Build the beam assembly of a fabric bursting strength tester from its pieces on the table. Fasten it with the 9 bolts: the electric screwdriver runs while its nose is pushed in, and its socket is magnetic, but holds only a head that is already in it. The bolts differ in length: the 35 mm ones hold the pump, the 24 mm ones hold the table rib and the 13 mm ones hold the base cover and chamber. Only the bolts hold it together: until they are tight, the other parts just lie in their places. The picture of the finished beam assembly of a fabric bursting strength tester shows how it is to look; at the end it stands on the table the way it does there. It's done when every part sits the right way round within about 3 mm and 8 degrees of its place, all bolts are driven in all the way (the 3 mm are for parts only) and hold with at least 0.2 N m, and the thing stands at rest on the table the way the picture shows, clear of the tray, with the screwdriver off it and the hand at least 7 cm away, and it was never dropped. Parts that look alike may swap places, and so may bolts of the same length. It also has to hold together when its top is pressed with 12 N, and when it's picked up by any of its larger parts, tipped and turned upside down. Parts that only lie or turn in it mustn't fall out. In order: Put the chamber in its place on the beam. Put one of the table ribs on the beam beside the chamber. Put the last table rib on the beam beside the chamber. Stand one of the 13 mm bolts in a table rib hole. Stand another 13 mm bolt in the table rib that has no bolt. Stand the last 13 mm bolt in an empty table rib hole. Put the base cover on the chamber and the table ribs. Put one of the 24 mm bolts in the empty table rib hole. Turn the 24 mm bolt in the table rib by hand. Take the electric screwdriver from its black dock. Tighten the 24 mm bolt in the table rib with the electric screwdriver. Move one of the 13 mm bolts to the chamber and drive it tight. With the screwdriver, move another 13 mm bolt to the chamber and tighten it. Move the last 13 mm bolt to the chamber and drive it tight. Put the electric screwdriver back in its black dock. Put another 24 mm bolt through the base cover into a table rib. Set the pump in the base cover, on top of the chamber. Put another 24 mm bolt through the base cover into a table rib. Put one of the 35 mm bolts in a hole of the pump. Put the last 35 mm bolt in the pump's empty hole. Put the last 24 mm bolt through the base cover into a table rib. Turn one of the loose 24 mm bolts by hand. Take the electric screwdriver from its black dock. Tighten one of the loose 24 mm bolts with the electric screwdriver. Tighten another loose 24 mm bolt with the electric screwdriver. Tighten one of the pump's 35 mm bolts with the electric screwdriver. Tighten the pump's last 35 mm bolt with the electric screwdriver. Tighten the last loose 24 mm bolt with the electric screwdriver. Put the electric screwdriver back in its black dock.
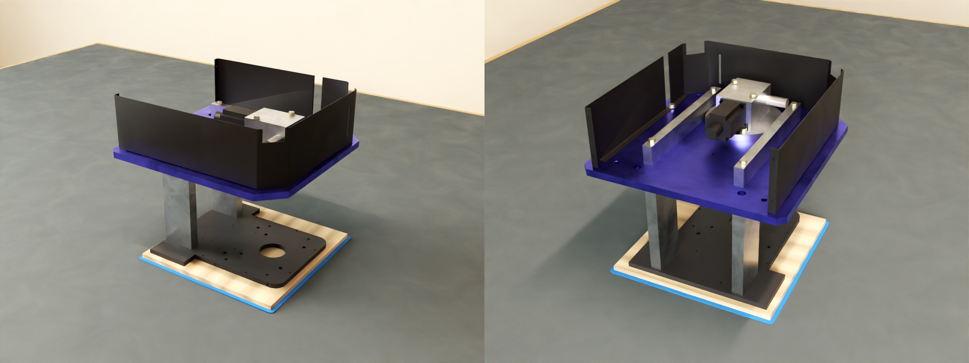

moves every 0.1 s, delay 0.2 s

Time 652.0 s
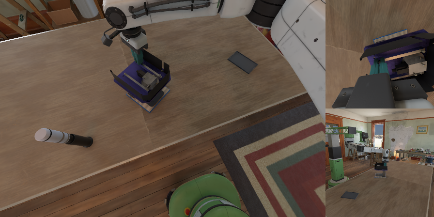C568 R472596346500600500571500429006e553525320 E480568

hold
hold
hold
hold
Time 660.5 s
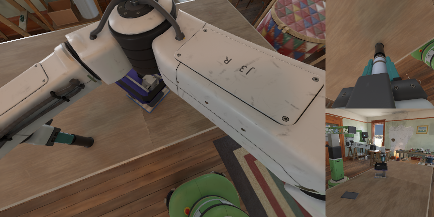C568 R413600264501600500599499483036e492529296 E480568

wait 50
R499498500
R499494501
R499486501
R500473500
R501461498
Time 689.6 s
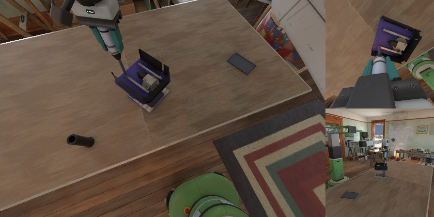C568 R459565330500600499599500483036e545514320 E480568

R500503500
hold
hold
hold
R501503500
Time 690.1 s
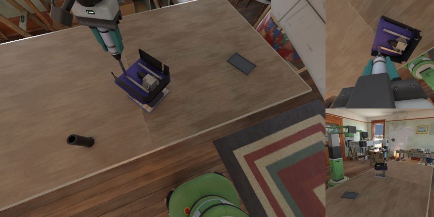C568 R459565330500600499599500483036e544514320 E480568

hold
hold
hold
hold
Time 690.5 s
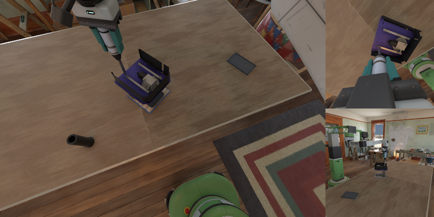C568 R459566330500600499599500483036e545514320 E480568

R501503500
hold
hold
hold
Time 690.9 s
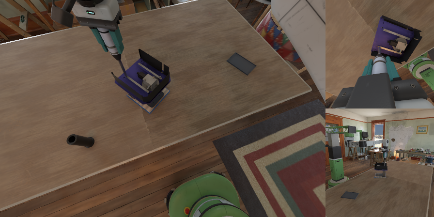C568 R459566330499600499599500483036e545514320 E480568

hold
hold
hold
hold
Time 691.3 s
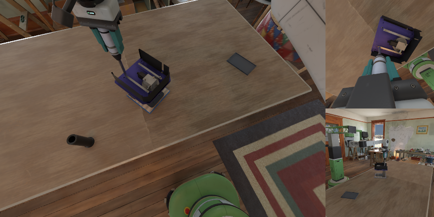C568 R459566330499600499599500483036e545514320 E480568

hold
hold
R501503500
hold
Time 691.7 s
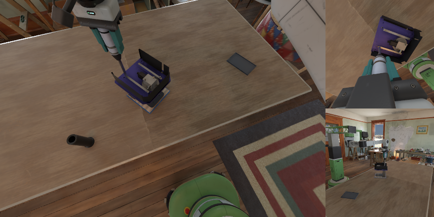C568 R459566330499600499599500483036e545514320 E480568

hold
hold
hold
R501503500
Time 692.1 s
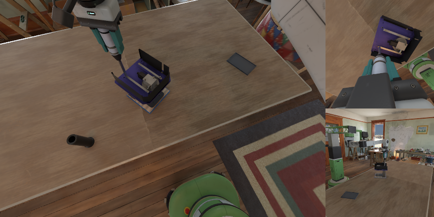C568 R459566330499600499599500483036e545514320 E480568

R500503500
R500504500
hold
hold
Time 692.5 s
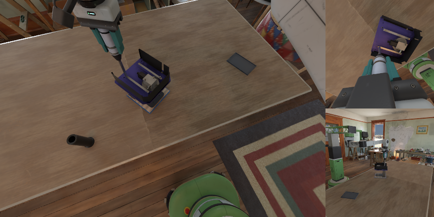C568 R459566330500600499599500483036e545514320 E480568

R501503500
hold
R501504500
hold
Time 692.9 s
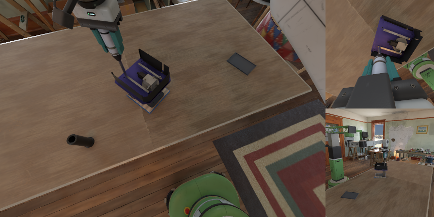C568 R459566330500600499599500483036e545514320 E480568

hold
R500504500
hold
hold
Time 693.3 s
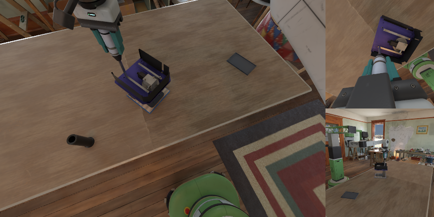C568 R459567330500600499599500483036e545515320 E480568

R501503500
hold
hold
hold
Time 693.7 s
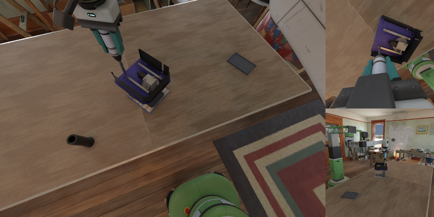C568 R459567330500600499599500483036e545515320 E480568

hold
hold
hold
hold
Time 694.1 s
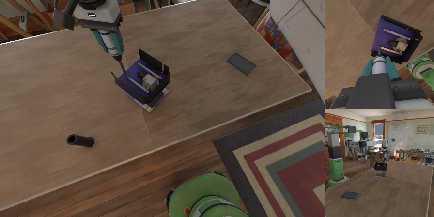C568 R459567330500600499599500483036e545515320 E480568

R501504501
R500504500
R500504500
hold
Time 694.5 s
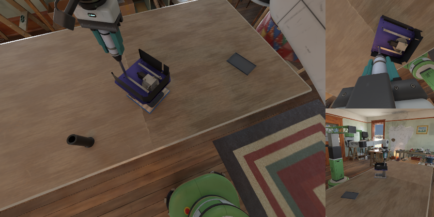C568 R459567330500600499599500483036e545515320 E480568

R500504500
hold
hold
hold
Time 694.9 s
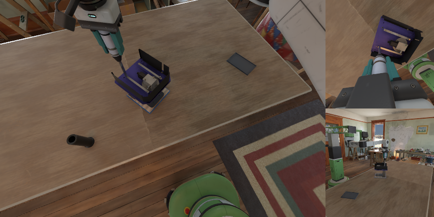C568 R459567330500600499599500483036e544515320 E480568

hold
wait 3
R500500500
R501495499
R506486498
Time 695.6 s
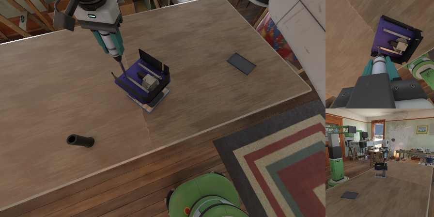C568 R459567330500600499599500483036e544515320 E480568

R513475497
R528471496e524483500
R540477494
R548484492
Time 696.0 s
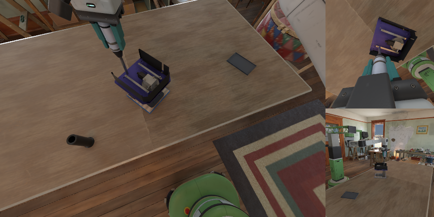C568 R465559329500600500599500483036e550510320 E480568

R548489490e547494495
R540497491
R530504493
R517507496
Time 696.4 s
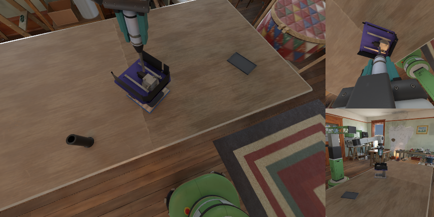C568 R484554325500600500599500483036e569507318 E480568

R507507498
R501506500
R500504500
R500502500
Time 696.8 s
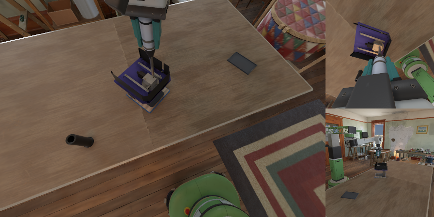C568 R488557324500600499599500483036e574510317 E480568

hold
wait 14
R501500499
R501501499
R501502499
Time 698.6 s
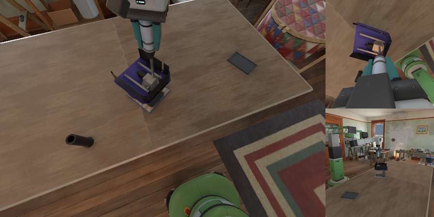C568 R488558324500600499599500483036e574510317 E480568

R501502499
R501502500
R500503500
R500504500
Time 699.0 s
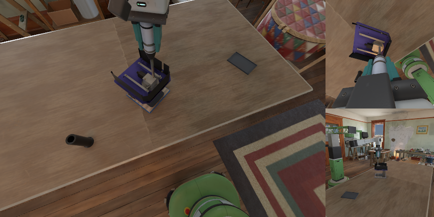C568 R489559324500600500599500483036e574511317 E480568

R501504500
R501504500
hold
hold
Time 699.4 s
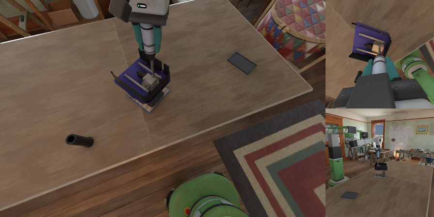C568 R489559324500600499599500483036e574511317 E480568

hold
R501503499
hold
hold
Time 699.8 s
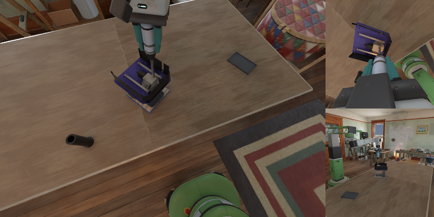C568 R489560324500600499599500483036e574512317 E480568

hold
hold
hold
hold
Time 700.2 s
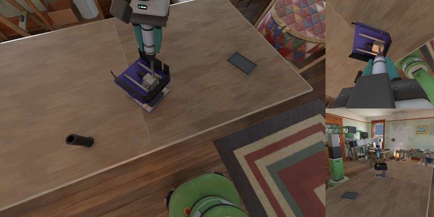C568 R489560324499600499599501483036e575512317 E480568

hold
hold
hold
R500502499
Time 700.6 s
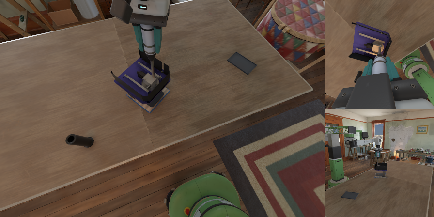C568 R489560324499600499599501483036e575512317 E480568

hold
R500503500
hold
hold
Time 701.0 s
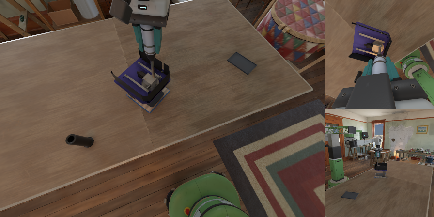C568 R489560324500600500599500483036e574512317 E480568

hold
hold
hold
hold
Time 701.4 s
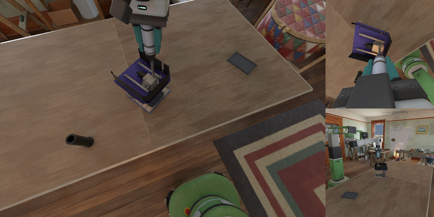C568 R489560324500600499599500483036e574512317 E480568

hold
hold
R501503500
hold
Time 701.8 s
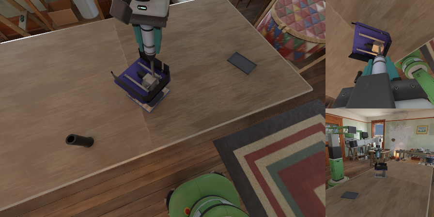C568 R489560324500600499599500483036e574512317 E480568

hold
hold
hold
hold
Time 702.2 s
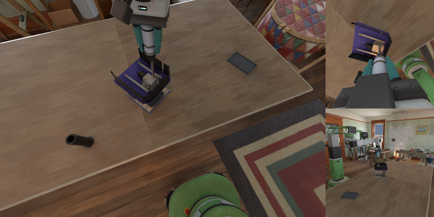C568 R489560324499600499599501483036e575512317 E480568

R500503500
hold
hold
R501502500
